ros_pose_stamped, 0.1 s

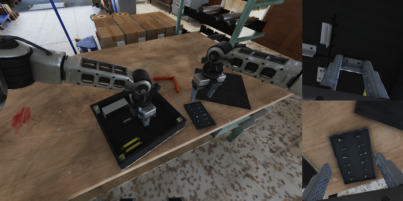R 511 -232 857, 0 -1 -100, 25 -97 1, 76. L 420 28 812, 0 1 -100, -83 -56 0, 35. Base. Head -1 48. Camera 119 -1 1272, 67 -1 -75, -1 -100 0
right_pose: {position: {x: 0.5105, y: -0.2322, z: 0.8567}, orientation: {x: 0.992, y: 0.124, z: 0.000, w: 0.003}}
right_gripper: {position: 0.0756}
left_pose: {position: {x: 0.4201, y: 0.0279, z: 0.8115}, orientation: {x: -0.882, y: 0.471, z: 0.002, w: 0.002}}
left_gripper: {position: 0.0355}
base: {forward: 0.0000, left: 0.0000, turn_left: 0.000}
head: {pan: -0.014, tilt: 0.842}

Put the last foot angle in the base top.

left_pose: {position: {x: 0.4207, y: 0.0279, z: 0.8005}, orientation: {x: -0.882, y: 0.471, z: 0.002, w: 0.003}}
left_gripper: {position: 0.0196}
base: {forward: 0.0000, left: 0.0001, turn_left: 0.000}
